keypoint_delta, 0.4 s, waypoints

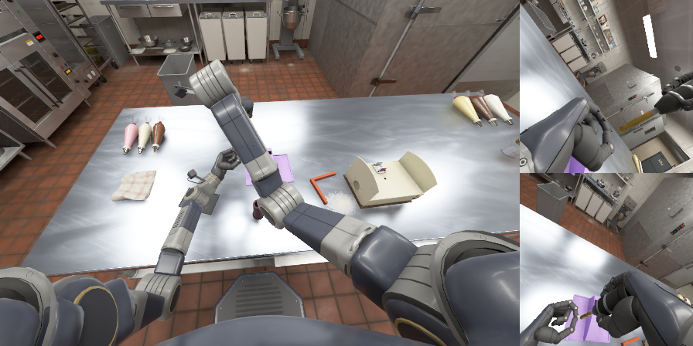R -76 366 460, 1 100 7, 22 -7 97, 27, tips 14 27 124, 23 68 125, 6 69 125, -10 43 56, -22 42 51. L -72 513 470, 94 -21 27, 28 0 -96, 0, tips 18 -39 106, 20 -51 108, 7 -45 65, -10 -42 57, -21 -41 52. Base. Camera 675, 0 80 59, 100 0 0

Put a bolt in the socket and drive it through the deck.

R500499500503499514497501485t504531488i498485495m500486495r499500500l500500500 L500500500501500495499500504t500496497i500503498m500500500r500500500l501500500 B500500500
